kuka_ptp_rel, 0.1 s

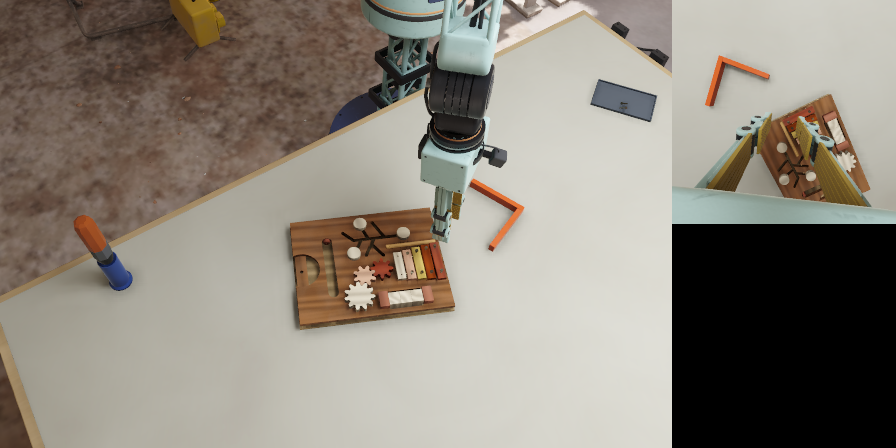R joints 35 55 108 17 15 -82, 658 -411 122, 8 3 -100, 52 -86 1, 50. Torso joints 295. Base. Camera 1098 -937 1103, -47 29 -83, 54 84 -1

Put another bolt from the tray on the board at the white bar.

PTP_REL {A1 -1.86, A2 -0.28, A3 1.12, A4 -8.53, A5 -0.74, A6 9.57}
